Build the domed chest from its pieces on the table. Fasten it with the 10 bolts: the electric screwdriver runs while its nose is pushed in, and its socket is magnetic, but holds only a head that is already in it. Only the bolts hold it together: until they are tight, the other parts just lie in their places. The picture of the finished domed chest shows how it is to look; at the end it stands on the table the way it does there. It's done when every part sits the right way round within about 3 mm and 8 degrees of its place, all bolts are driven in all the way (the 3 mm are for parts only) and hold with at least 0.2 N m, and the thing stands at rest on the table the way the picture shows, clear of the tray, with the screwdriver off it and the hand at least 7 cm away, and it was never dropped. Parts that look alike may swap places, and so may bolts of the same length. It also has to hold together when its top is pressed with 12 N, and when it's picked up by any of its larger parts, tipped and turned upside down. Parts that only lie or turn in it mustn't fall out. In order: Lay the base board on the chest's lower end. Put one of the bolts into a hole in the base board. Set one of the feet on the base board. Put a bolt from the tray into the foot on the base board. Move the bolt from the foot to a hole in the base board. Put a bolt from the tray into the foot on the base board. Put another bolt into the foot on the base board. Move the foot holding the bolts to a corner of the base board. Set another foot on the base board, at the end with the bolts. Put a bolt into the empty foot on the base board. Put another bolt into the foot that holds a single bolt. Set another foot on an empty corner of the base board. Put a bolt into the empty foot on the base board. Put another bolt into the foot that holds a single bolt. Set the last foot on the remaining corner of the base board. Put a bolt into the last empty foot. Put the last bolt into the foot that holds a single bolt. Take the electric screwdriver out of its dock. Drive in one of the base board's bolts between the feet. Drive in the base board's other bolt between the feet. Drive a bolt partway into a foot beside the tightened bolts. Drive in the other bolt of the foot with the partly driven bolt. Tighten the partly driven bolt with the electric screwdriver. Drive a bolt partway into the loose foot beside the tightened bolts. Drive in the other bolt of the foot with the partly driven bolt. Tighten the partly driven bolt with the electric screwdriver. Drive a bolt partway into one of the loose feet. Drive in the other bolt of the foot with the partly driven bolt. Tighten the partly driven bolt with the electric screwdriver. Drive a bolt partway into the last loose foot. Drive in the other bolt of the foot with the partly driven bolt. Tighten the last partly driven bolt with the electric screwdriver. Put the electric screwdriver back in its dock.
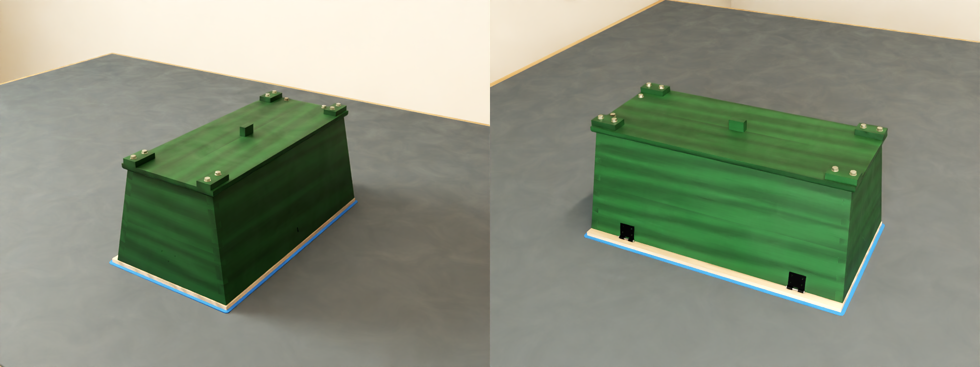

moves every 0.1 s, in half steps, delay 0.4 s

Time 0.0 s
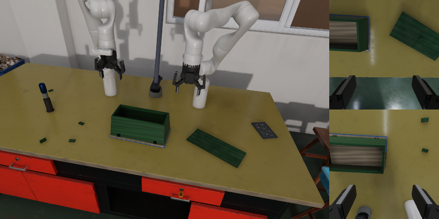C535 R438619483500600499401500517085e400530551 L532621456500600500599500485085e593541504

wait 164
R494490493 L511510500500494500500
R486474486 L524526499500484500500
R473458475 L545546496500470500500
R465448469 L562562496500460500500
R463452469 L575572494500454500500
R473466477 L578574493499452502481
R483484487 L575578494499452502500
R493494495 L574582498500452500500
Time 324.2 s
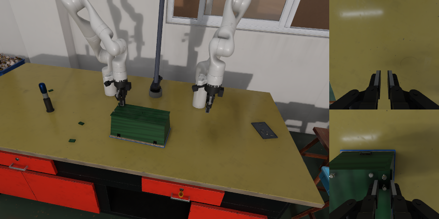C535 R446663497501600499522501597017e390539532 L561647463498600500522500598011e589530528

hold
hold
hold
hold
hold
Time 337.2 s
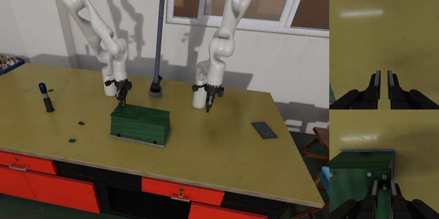C535 R447663497501600499522501597017e390539533 L561647463498600500522500598011e589530528

hold
hold
hold
hold
hold
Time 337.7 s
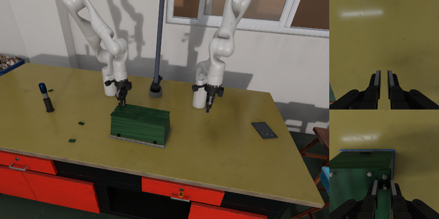C535 R447663497501600499522501597017e390539533 L561647463498600500522500598011e589530528

hold
hold
hold
hold
hold
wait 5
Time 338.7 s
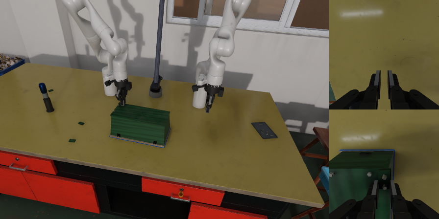C535 R447663497501600499522501597017e390539533 L561647463498600500522500598011e589530528

hold
hold
hold
hold
hold
hold
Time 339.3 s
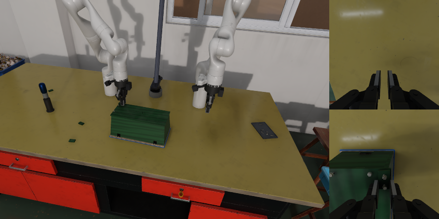C535 R447663497501600499522501597017e390539533 L561647463498600500522500598011e589530528

hold
hold
hold
hold
hold
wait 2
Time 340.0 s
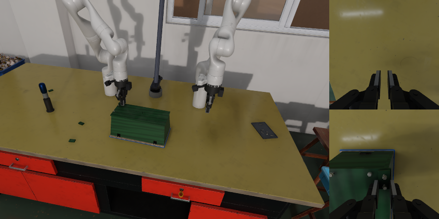C535 R447663497501600499522501597017e390539533 L561647463498600500522500598011e589530528

hold
hold
hold
hold
hold
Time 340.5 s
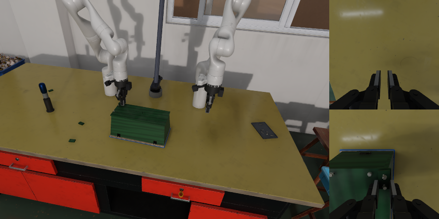C535 R447663497501600499522501597017e390539533 L561647463498600500522500598011e589530528

hold
hold
hold
hold
hold
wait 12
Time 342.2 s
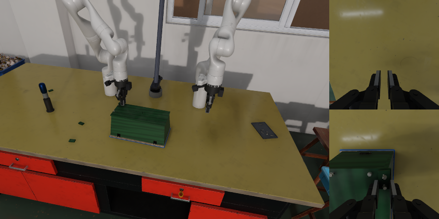C535 R447663497501600499522501597017e390539533 L561647463498600500522500598011e589530528

hold
hold
hold
hold
hold
hold
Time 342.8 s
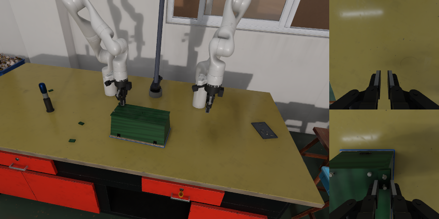C535 R447663497501600499522501597017e390539533 L561647463498600500522500598011e589530528

hold
hold
hold
hold
hold
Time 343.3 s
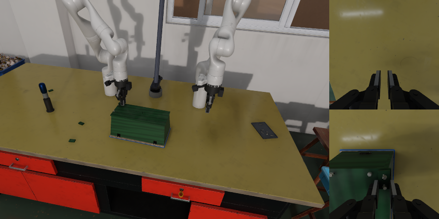C535 R447663497501600499522501597017e390539533 L561647463498600500522500598011e589530528

hold
hold
hold
hold
hold
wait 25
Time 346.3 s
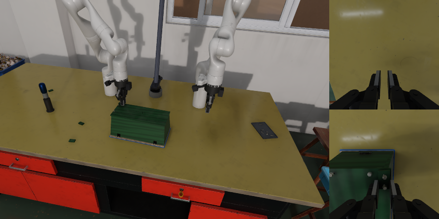C535 R447663497501600499522501597017e390539533 L561647463498600500522500598011e589530528

hold
hold
hold
hold
hold
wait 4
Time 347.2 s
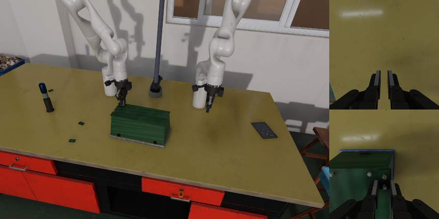C535 R447663497501600499522501597017e390539533 L561647463498600500522500598011e589530528

hold
hold
hold
hold
hold
hold
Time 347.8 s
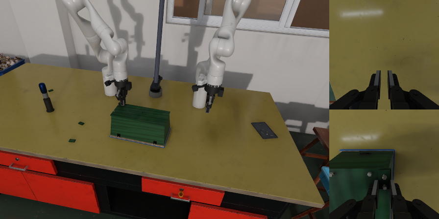C535 R447663497501600499522501597017e390539533 L561647463498600500522500598011e589530528

hold
hold
hold
hold
hold
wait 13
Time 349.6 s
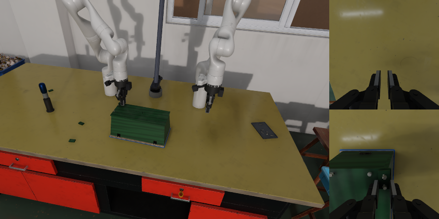C535 R447663497501600499522501597017e390539533 L561647463498600500522500598011e589530528

hold
hold
hold
hold
hold
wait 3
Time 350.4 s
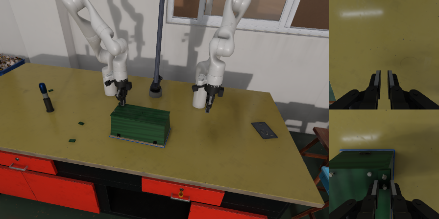C535 R447663497501600499522501597017e390539533 L561647463498600500522500598011e589530528

hold
hold
hold
hold
hold
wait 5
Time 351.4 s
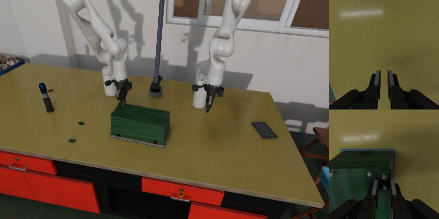C535 R447663497501600499522501597017e390539533 L561647463498600500522500598011e589530528

hold
hold
hold
hold
hold
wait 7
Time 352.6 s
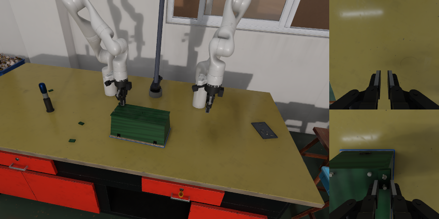C535 R447663497501600499522501597017e390539533 L561647463498600500522500598011e589530528

hold
hold
hold
hold
hold
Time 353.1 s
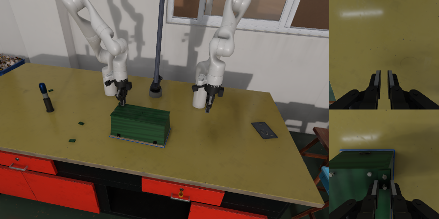C535 R447663497501600499522501597017e390539533 L561647463498600500522500598011e589530528

hold
hold
hold
R502500501500500500514
R502500501500500500508
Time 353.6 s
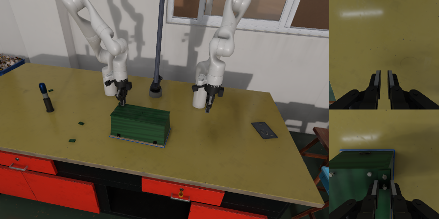C535 R447663497501600499522501597017e390539533 L561647463498600500522500598011e589530528

hold
R502500501501500498500
hold
hold
R498492499
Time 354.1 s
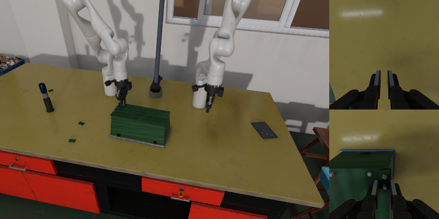C535 R447663497501600499522501597024e391539533 L561647463498600500522500598011e589530528

R496476499
R482464497500502500505
R454464497500504500500e469488537
R429480494502506501500
R413506492502508501500
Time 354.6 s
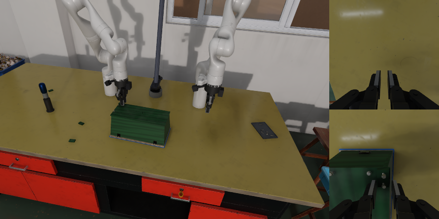C535 R447661497501600499522501597025e390538534 L561647463498600500522500598011e589530528

R407530492502510501500
R405542490500510500500
R406548488500508500500
R408552488501508503500
R409554491501508503500
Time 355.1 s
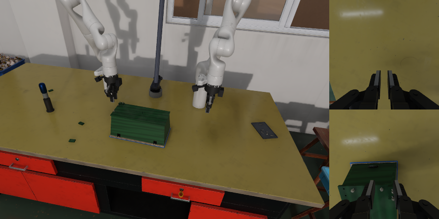C535 R429659496501600499528500596030e380537542 L561647463498600500522500598011e590530528

R411552492499508502500e451524494
R410552494500508500500
R413552492500508500500
R416550491499508502500
R422548492499508502500
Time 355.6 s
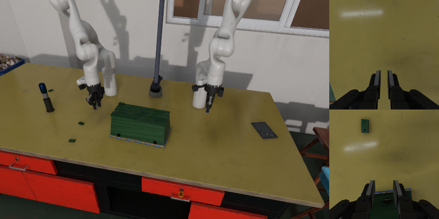C535 R408671493500600500534500594030e371540541 L561647463498600500522500598011e589530528

R436542493
R461536496
R484526498499502502500
hold
hold
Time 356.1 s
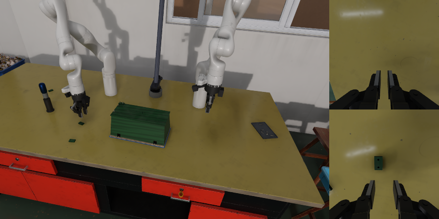C535 R386684491500600501541499591030e358548539 L561647463498600500522500598011e589530528

hold
hold
hold
hold
hold
